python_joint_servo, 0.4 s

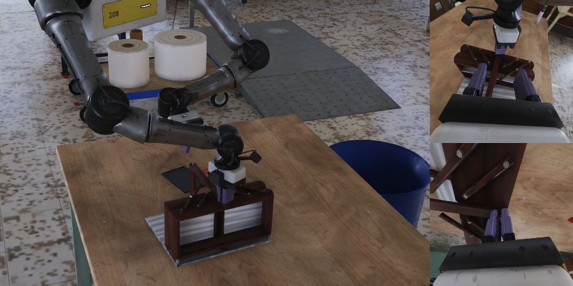R joints 48 14 -77 66 52 -76 144, 529 -60 184, 0 0 -100, 100 -2 0, 6. L joints 41 21 -107 111 -36 -83 -82, 372 -15 277, 90 -26 -36, -28 -96 0, 54. Torso joints 599. Base. Camera 1549 -1257 1174, -59 66 -46, 74 67 2
right.servo_j([0.846, 0.237, -1.347, 1.156, 0.912, -1.325, 2.511])
right.gripper.move(0.006)
left.servo_j([0.715, 0.371, -1.868, 1.944, -0.628, -1.453, -1.437])
left.gripper.move(0.054)
torso.move(0.599)
base.move(0.000, 0.000, 0.000)

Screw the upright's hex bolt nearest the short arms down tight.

right.servo_j([0.935, 0.249, -1.517, 1.155, 1.030, -1.242, 1.614])
right.gripper.move(0.021)
left.servo_j([0.715, 0.371, -1.868, 1.942, -0.628, -1.451, -1.436])
